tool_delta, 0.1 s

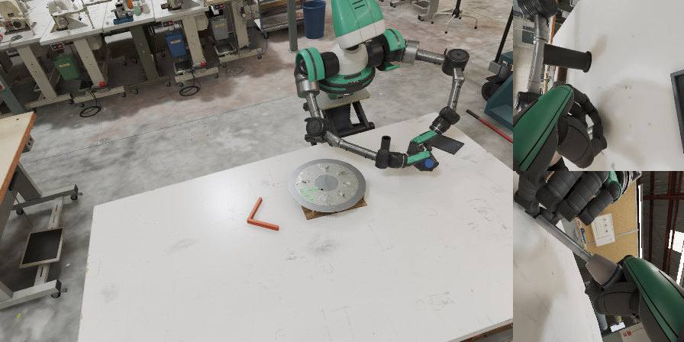R 596 1020 1057, 67 59 -45, 74 -55 38, 0, tips 35 64 103, 20 37 69, 6 36 69, -9 31 64, -22 30 62. L 575 1065 1189, -11 85 -52, 98 0 -21, 0, tips 17 -40 105, 19 -52 106, 7 -44 63, -10 -43 56, -22 -42 51. Base. Camera 1064, -8 66 75, 99 13 0

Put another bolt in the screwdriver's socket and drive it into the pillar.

R498500499500501500500t499502499i501507488m500507488r499510491l500510488 L501500501t501497499i501506496r500500500l500500500 B500500500
